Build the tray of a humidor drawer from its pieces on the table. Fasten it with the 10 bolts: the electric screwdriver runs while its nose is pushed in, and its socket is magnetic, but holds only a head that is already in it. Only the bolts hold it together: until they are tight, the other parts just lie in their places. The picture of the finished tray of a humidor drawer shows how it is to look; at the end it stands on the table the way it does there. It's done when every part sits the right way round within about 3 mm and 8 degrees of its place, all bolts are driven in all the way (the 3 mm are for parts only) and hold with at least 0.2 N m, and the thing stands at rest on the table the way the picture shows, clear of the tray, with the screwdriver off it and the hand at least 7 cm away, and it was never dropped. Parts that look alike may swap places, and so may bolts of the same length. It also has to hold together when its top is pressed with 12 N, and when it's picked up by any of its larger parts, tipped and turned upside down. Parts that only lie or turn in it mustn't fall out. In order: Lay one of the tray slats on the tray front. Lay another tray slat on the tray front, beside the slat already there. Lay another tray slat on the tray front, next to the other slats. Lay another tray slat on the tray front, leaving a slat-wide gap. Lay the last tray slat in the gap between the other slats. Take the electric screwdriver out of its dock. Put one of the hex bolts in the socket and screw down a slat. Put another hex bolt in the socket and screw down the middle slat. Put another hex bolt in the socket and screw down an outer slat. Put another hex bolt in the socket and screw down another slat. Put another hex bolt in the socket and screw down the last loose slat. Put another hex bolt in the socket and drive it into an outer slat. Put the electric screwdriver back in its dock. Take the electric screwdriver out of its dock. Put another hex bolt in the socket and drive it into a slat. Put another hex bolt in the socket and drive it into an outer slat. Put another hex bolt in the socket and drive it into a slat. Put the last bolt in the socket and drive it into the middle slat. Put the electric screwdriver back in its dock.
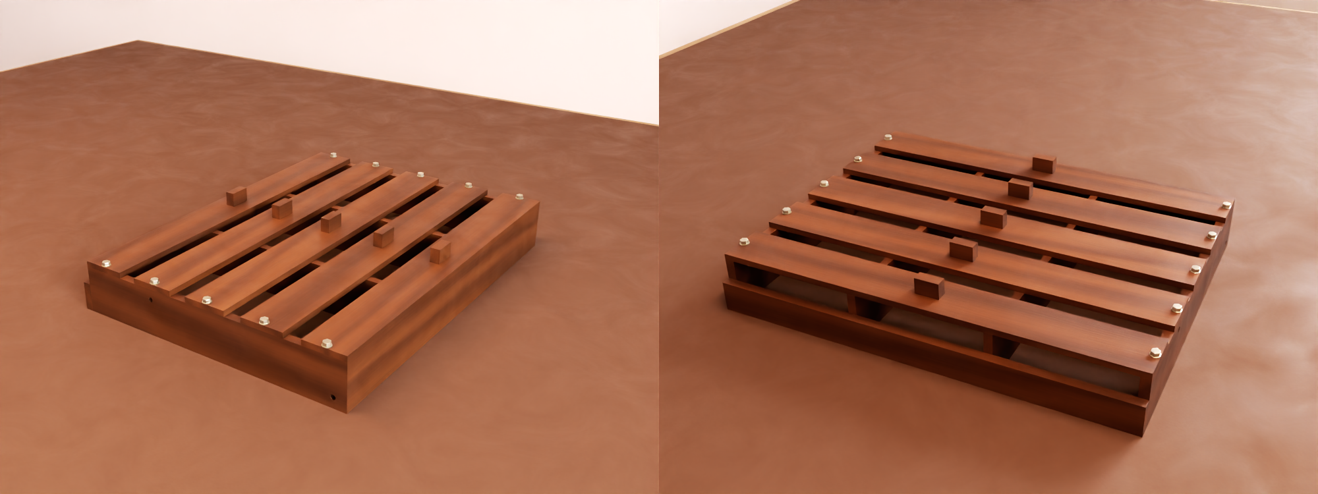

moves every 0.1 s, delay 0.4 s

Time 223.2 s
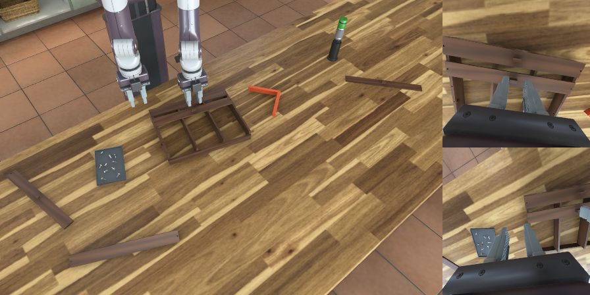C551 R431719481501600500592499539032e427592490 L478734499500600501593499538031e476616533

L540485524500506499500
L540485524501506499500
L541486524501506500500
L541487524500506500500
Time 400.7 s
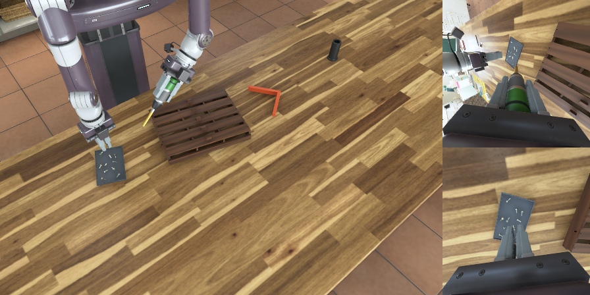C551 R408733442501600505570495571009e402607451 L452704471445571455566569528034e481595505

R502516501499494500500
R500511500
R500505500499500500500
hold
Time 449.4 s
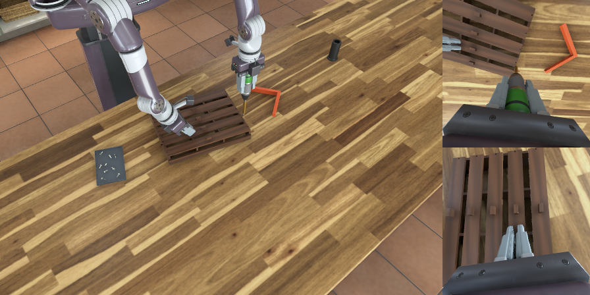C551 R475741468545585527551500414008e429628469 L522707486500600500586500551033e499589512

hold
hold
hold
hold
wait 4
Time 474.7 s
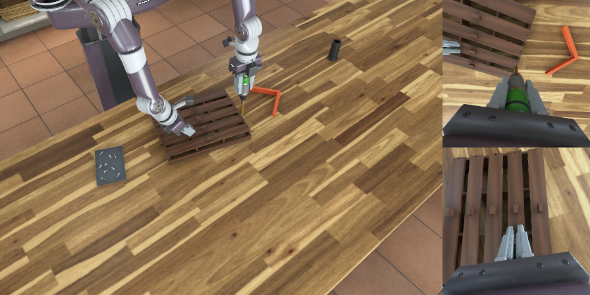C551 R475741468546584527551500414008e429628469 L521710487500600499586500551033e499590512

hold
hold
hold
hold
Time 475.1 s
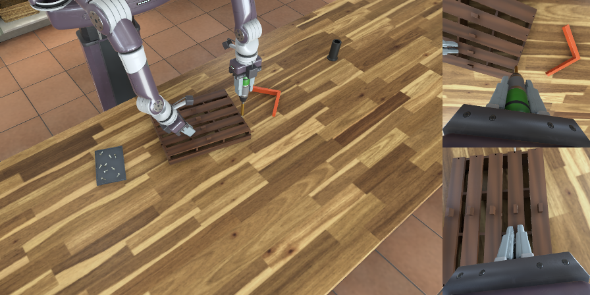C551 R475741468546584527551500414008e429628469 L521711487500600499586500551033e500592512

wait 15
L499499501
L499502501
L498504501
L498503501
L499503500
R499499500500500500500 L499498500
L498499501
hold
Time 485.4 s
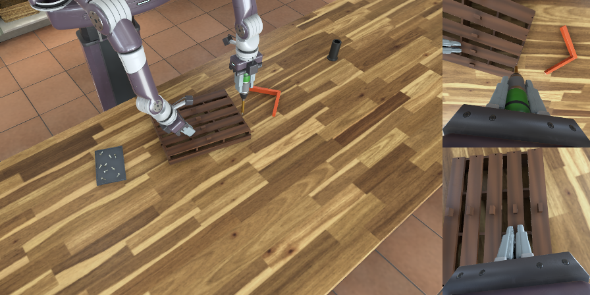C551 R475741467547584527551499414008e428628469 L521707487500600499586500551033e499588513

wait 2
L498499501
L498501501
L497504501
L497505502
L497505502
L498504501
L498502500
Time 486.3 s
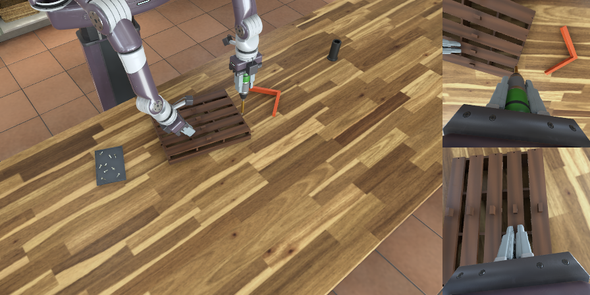C551 R475741467547584527551499414008e428628469 L521708487500600499586500551033e499589513

hold
L499499501
hold
hold
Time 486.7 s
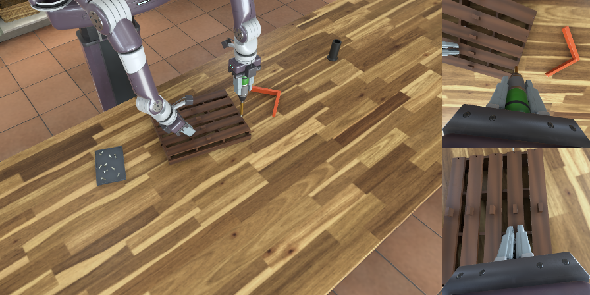C551 R475741467547584527551499414008e428628469 L520711488500600499586500551033e499591512

hold
hold
hold
hold
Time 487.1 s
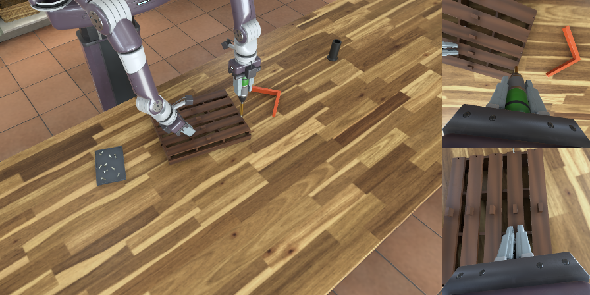C551 R475741468547584527551499414008e428628469 L520712488500600499586500551033e499592512

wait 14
L499500500
L499502499
L499502499
hold
R498502502 L499501500
hold
hold
hold
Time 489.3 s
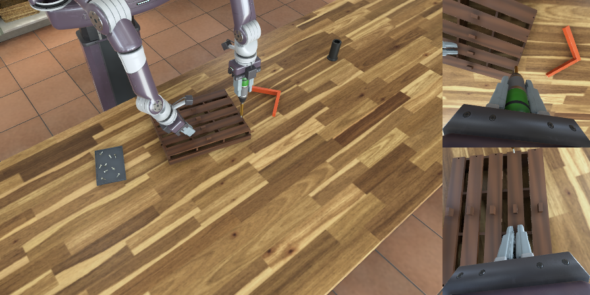C551 R475741468547584527551499414008e428628469 L520712488500600500586500551033e499592511

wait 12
L498499500
L499496500
R498502502500500501500 L499493499
L500490499
L500488499
L500489499
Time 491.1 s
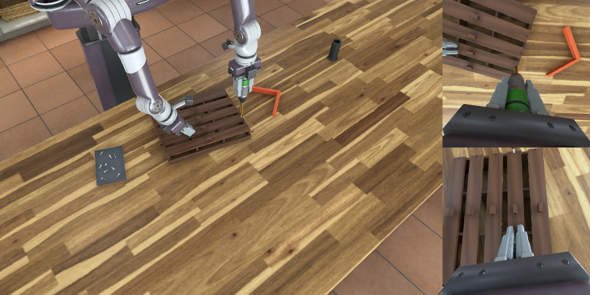C551 R475741468547584527551499414008e428628469 L520712488500600500586500551033e499592511

L499492500
hold
L499498500
hold
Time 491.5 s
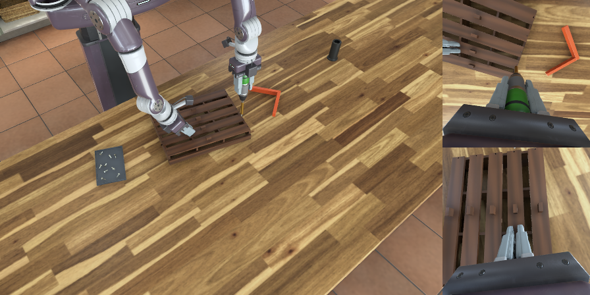C551 R475741468546585527551499414008e429628469 L520709487500600499586500551033e499590512

hold
hold
hold
hold
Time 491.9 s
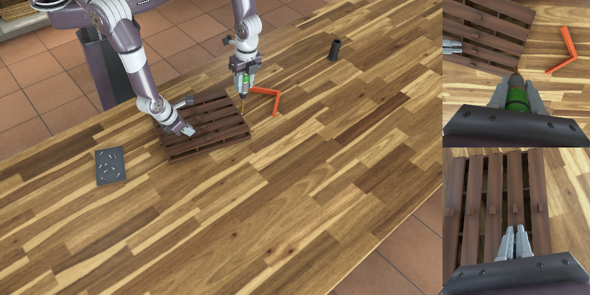C551 R475741468546585527551499414008e429628469 L520707487500600499586500551033e498588513

hold
hold
hold
hold
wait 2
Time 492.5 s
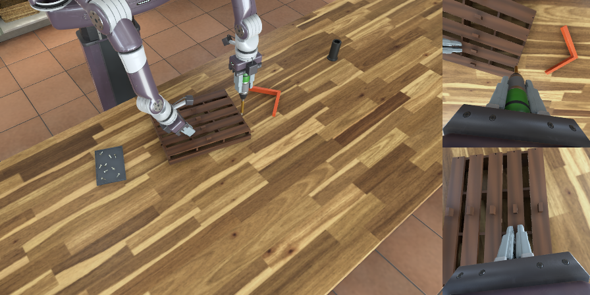C551 R475741468546585527551499414008e429628469 L520707487500600499586500551033e498589512

hold
hold
hold
hold
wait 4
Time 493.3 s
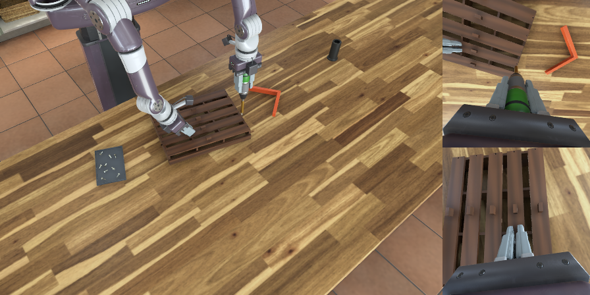C551 R475741468546585527551499414008e429628469 L520707487500600499586500551033e498589512

hold
hold
hold
hold
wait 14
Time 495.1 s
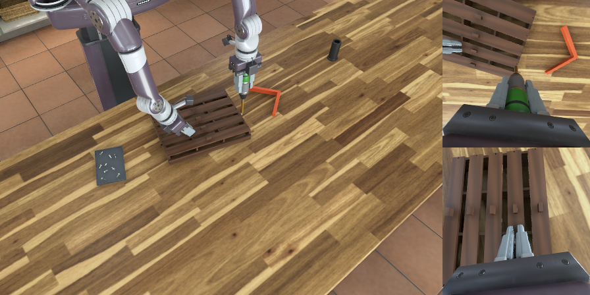C551 R475741468546585527551499414008e429628469 L520707487500600499586500551033e498589512

hold
hold
hold
hold
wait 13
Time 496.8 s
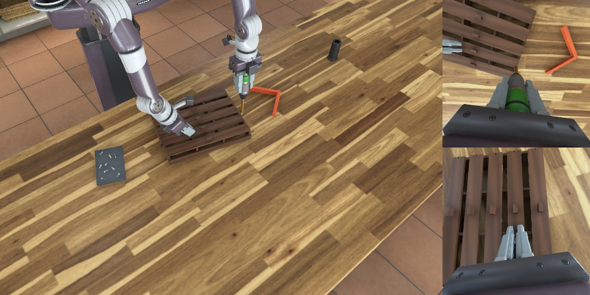C551 R475741468546585527551499414008e429628469 L520707487500600499586500551033e498589512

hold
hold
hold
hold
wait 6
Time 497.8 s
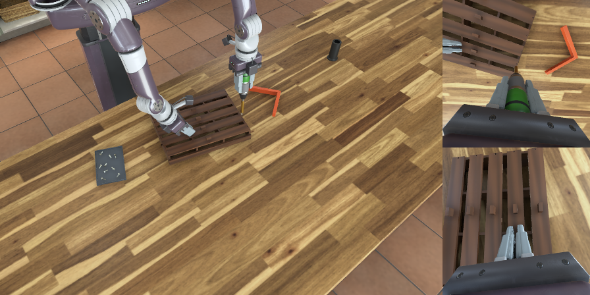C551 R475741468546585527551499414008e429628469 L520707487500600499586500551033e498589512

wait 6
L499500502
L498502502
L498505503
L499505502
L499505502
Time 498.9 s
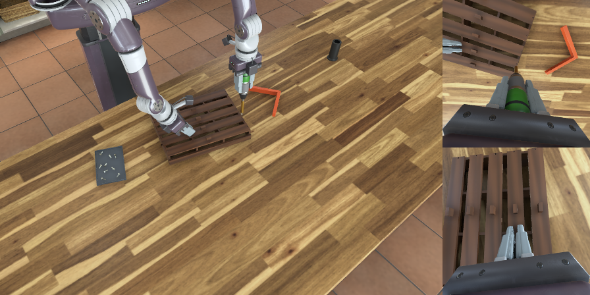C551 R475741468546585527551499414008e429628469 L520707487500600499586500551033e498589512

L499504502
hold
L499500501
hold
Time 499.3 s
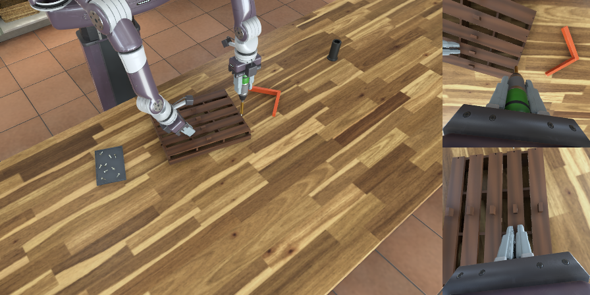C551 R475741468546585527551499414008e429628469 L520710488500600499586500551033e499590512

hold
hold
hold
hold
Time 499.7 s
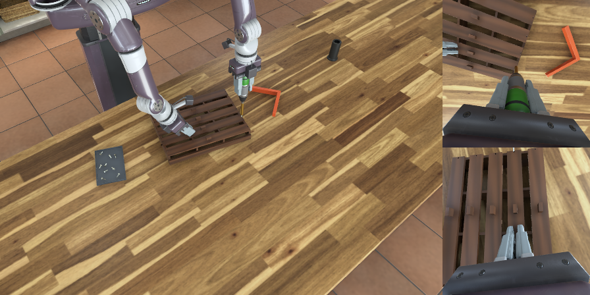C551 R475741468546585527551499414008e429628469 L520712488500600499586500551033e500592512

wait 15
L498501501
L498503501
L498502501
hold
hold
hold
hold
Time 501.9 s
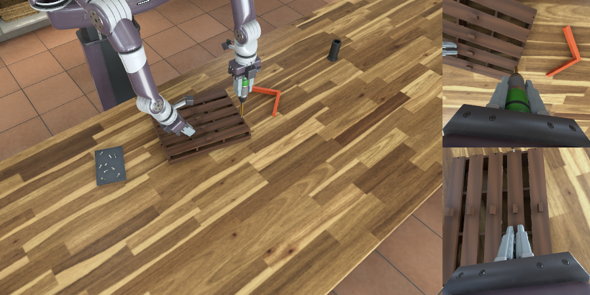C551 R475741468546585527551499414008e429628469 L520713488501600499586500551033e500592512

hold
hold
hold
hold
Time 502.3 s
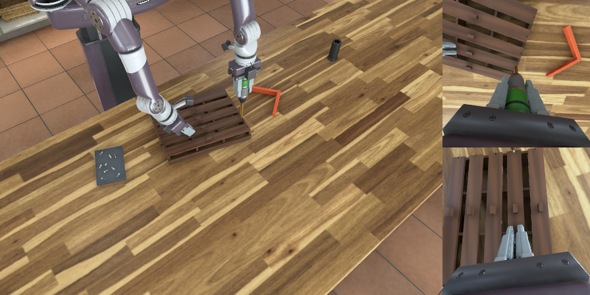C551 R475741468546585527551499414008e429628469 L520713488501600499586500551033e500593512

hold
hold
hold
L499498501501500501500
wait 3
R498500502
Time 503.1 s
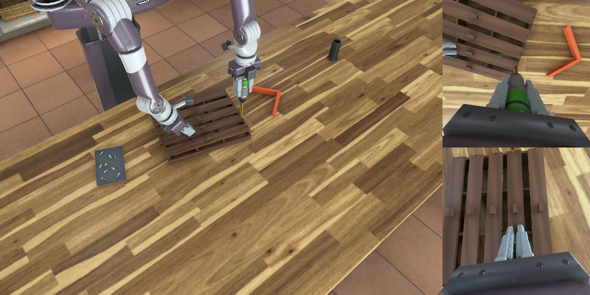C551 R475741468546585527551499414008e429628469 L520713488500600499586500551033e500593512

R498497502
R499495501
hold
L499499500
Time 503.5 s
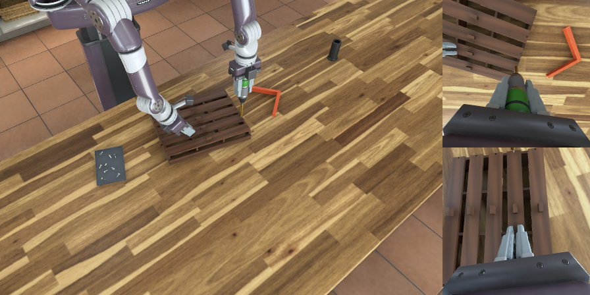C551 R475741468546585527551499414008e429628469 L520713488500600500586500551033e500593512

hold
L500499499
L500498498
hold
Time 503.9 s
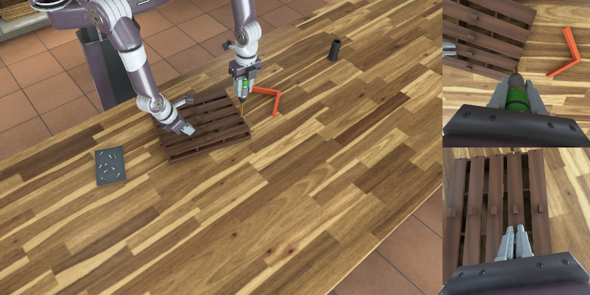C551 R475740468546585527551500414008e429627469 L520713488500600500586500551033e500593512

hold
R498500501
R498502501 L499498501
R498503501
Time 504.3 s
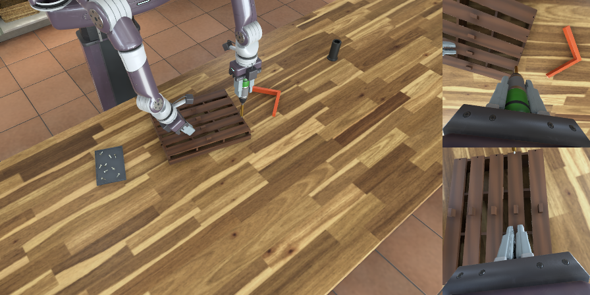C551 R475740468546585527551500414008e429627469 L521713488499600500586500551033e500593511

R498503501
L499497500
L499496500
L499495501
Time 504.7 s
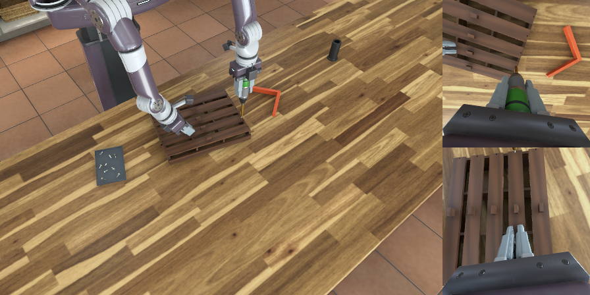C551 R475741468546585527551500414008e429627469 L521713488500600500586500551033e500593511

L498495501
L498494501500500499500
L499492500
L499490499
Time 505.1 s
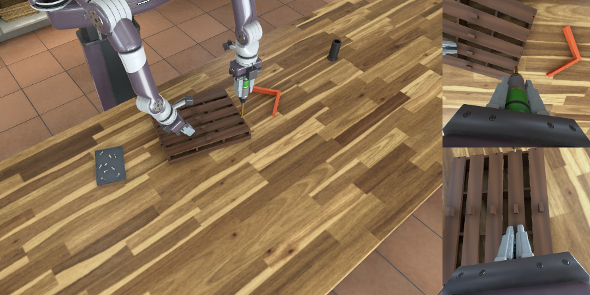C551 R475741468546585527551499414008e429628469 L521712488500600500586500551033e500593512

L498489499
L499490498
L500492499
hold
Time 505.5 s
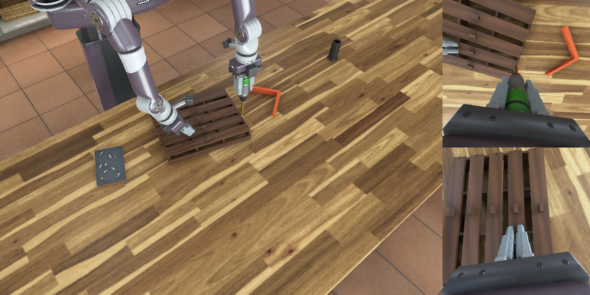C551 R475741468546585527551499414008e429628469 L521710488500600500586500551033e499591512

hold
hold
hold
hold
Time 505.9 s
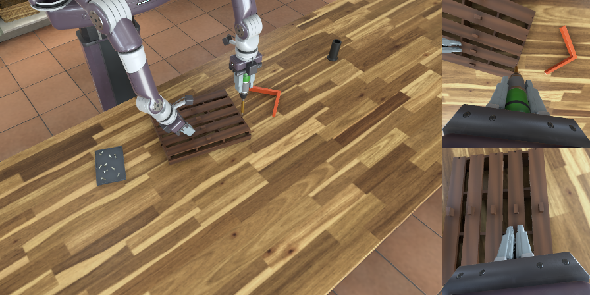C551 R475741468546585527551499414008e429628469 L521707487500600500586500551033e498589513

hold
hold
hold
hold
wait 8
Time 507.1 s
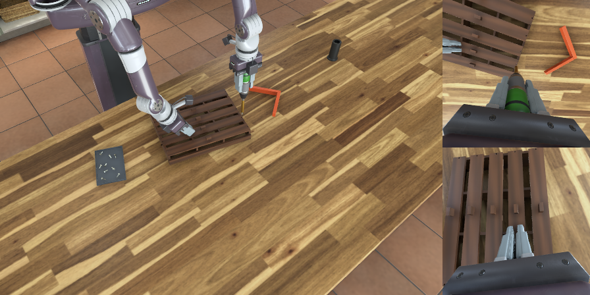C551 R475741468546585527551499414008e429628469 L521707487500600500586500551033e498588513

hold
hold
hold
hold
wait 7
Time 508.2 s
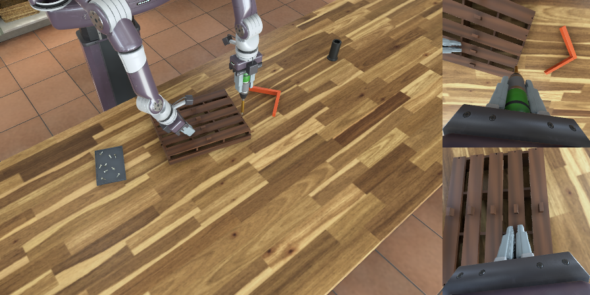C551 R475741468546585527551499414008e429628469 L521707487500600500586500551033e498588513

hold
hold
hold
hold
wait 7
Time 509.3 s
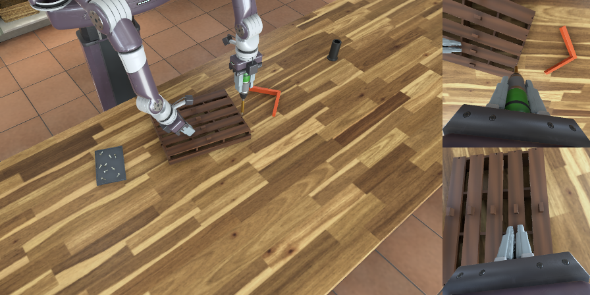C551 R475741468546585527551499414008e429628469 L521707487500600500586500551033e498588513

hold
hold
hold
hold
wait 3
